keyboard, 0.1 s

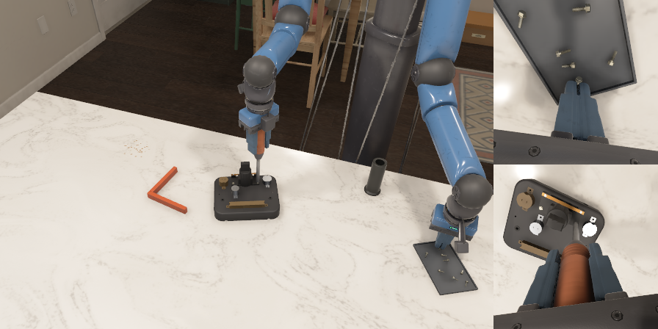R 29 739 882, 0 100 -1, 79 0 62, 32. L 497 892 678, 5 99 15, -92 -1 39, 2. Base. Camera 1674, 0 68 74, 100 0 0

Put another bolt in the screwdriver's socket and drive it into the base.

R> x32 L> a16 r3 w4 e4 j3 x1
